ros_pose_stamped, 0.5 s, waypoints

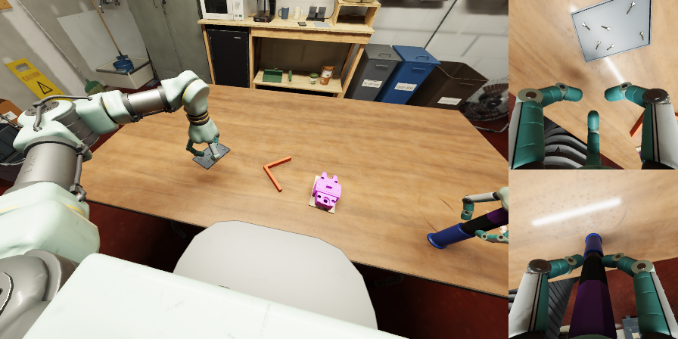R 381 -507 133, 0 0 -100, -70 -72 0, 31, tips 0 -24 144, 20 11 144, -20 12 144. L 489 271 105, 0 0 -100, 99 -16 0, 36, tips 0 26 133, 22 -13 133, -23 -13 133. Base. Camera 98 17 556, 62 14 -78, 22 -98 0
right_pose: {position: {x: 0.3813, y: -0.5067, z: 0.1329}, orientation: {x: -0.927, y: 0.376, z: -0.001, w: 0.001}}
right_gripper: {position: 0.0310}
right_thumb: {thumb_x: 0.0000, thumb_y: -0.0244, thumb_z: 0.1439}
right_index: {index_x: 0.0196, index_y: 0.0113, index_z: 0.1438}
right_middle: {middle_x: -0.0204, middle_y: 0.0116, middle_z: 0.1438}
left_pose: {position: {x: 0.4888, y: 0.2711, z: 0.1049}, orientation: {x: 0.761, y: 0.648, z: -0.001, w: 0.001}}
left_gripper: {position: 0.0362}
left_thumb: {thumb_x: 0.0000, thumb_y: 0.0264, thumb_z: 0.1328}
left_index: {index_x: 0.0224, index_y: -0.0128, index_z: 0.1328}
left_middle: {middle_x: -0.0227, middle_y: -0.0129, middle_z: 0.1325}
base: {forward: 0.0000, left: 0.0000, turn_left: 0.000}

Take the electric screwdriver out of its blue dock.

right_pose: {position: {x: 0.3809, y: -0.5077, z: 0.1335}, orientation: {x: -0.927, y: 0.376, z: 0.000, w: 0.001}}
right_gripper: {position: 0.0120}
right_thumb: {thumb_x: 0.0000, thumb_y: -0.0002, thumb_z: 0.1329}
right_index: {index_x: -0.0106, index_y: -0.0044, index_z: 0.1242}
right_middle: {middle_x: 0.0103, middle_y: -0.0048, middle_z: 0.1241}
left_pose: {position: {x: 0.4894, y: 0.2706, z: 0.1045}, orientation: {x: 0.761, y: 0.648, z: -0.001, w: 0.001}}
left_gripper: {position: 0.0360}
left_index: {index_x: 0.0226, index_y: -0.0127, index_z: 0.1327}
left_middle: {middle_x: -0.0228, middle_y: -0.0129, middle_z: 0.1325}
base: {forward: 0.0000, left: -0.0001, turn_left: 0.000}
